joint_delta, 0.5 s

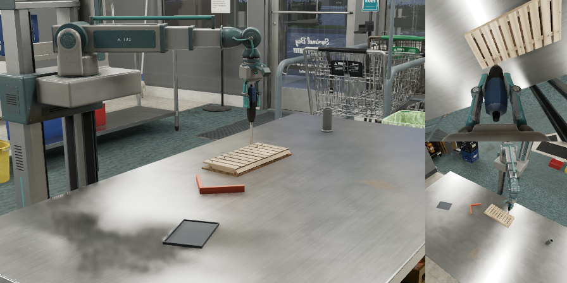R joints -32 90 76 76 0 -90 -125, 571 325 189, 0 0 -100, -39 -92 0, 30. Torso joints 690. Base. Camera 1687 -1411 578, -58 78 -25, 81 59 -1

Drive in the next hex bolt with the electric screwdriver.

R503497501501500503496490
